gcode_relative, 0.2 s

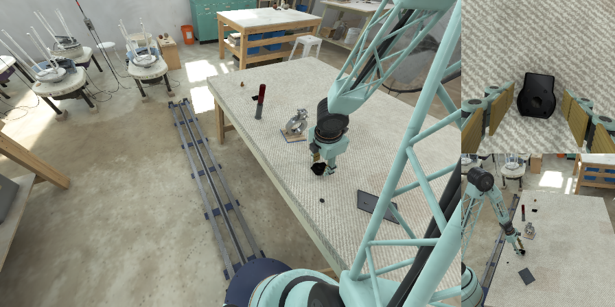R 589 -106 49, 17 -32 -93, -88 -48 0, 75. Base. Head 12 50. Camera 55 226 675, 63 13 -77, 21 -98 0

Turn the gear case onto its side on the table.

G91 G1 X0.2 Y-1.2 Z-7.8 A-0.2 B0.0 C0.0 S75.3
